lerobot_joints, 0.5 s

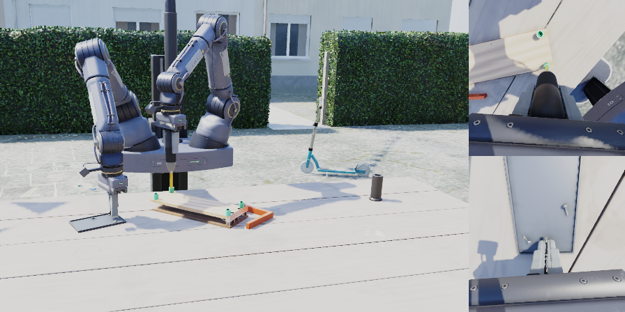R joints 5 48 -6 96 -27 36 -101, 487 -259 26, -1 0 -100, -91 -41 1, 2. L joints -54 41 -14 100 -7 53 -16, 367 -59 194, 0 0 -100, -88 -47 0, 36. Torso joints 511. Base. Camera 1891 -265 538, -94 26 -23, 27 96 2
{"right_j1.pos": 5.1, "right_j2.pos": 48.4, "right_j3.pos": -5.8, "right_j4.pos": 96.4, "right_j5.pos": -27.5, "right_j6.pos": 36.0, "right_j7.pos": -100.7, "right_grip.pos": 2, "left_j1.pos": -53.6, "left_j2.pos": 40.6, "left_j3.pos": -14.5, "left_j4.pos": 100.3, "left_j5.pos": -7.0, "left_j6.pos": 53.4, "left_j7.pos": -15.7, "left_grip.pos": 33, "t1.pos": 510.6, "forward.pos": 0.0, "left.pos": 0.0, "turn_left.pos": 0.0}

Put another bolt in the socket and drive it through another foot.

{"right_j1.pos": 1.8, "right_j2.pos": 47.5, "right_j3.pos": -6.4, "right_j4.pos": 88.7, "right_j5.pos": -15.7, "right_j6.pos": 51.0, "right_j7.pos": -83.7, "right_grip.pos": 0, "left_j1.pos": -53.3, "left_j2.pos": 40.9, "left_j3.pos": -14.4, "left_j4.pos": 100.8, "left_j5.pos": -6.9, "left_j6.pos": 52.5, "left_j7.pos": -15.9, "left_grip.pos": 18, "t1.pos": 510.3, "forward.pos": 0.0, "left.pos": -0.1, "turn_left.pos": 0.0}
